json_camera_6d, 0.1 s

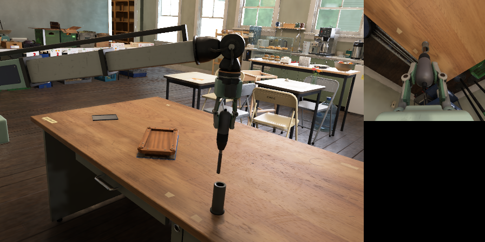R 127 7 916, -6 95 31, 100 5 6, 34. Base. Camera 578, 6 -95 -31
{"arm": {"position": [0.127, 0.007, 0.916], "rotation": [-0.041, -0.308, 0.950, 0.997, 0.046, 0.058], "gripper": 0.034}, "base": [0.000, 0.000, 0.000]}

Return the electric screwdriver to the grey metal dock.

{"arm": {"position": [0.135, 0.014, 0.899], "rotation": [-0.042, -0.307, 0.951, 0.997, 0.044, 0.058], "gripper": 0.024}, "base": [0.000, 0.000, 0.000]}
